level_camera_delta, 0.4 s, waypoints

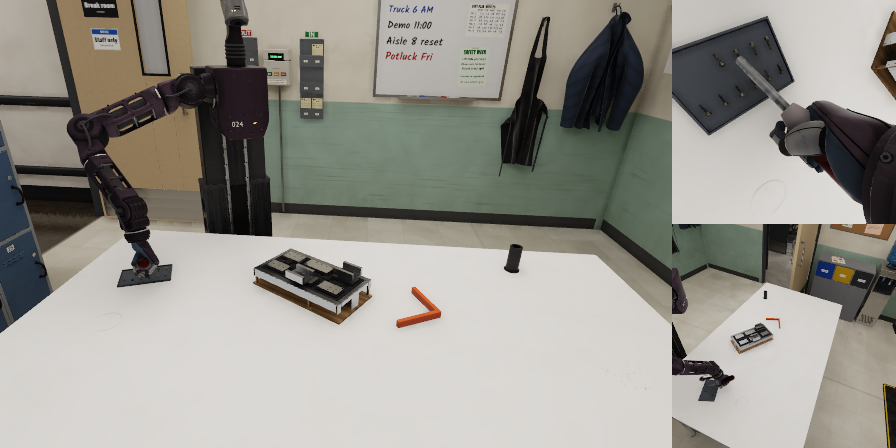R -550 623 983, -38 77 -51, 76 58 31, 0, tips 31 54 86, 16 28 62, 5 27 62, -7 23 60, -18 22 59. Base. Camera 671, 1 41 91, 100 -2 0

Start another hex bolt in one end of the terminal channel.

R485524500507502504500t498509494i501510481m501509483r499511481l498512480 B500500500
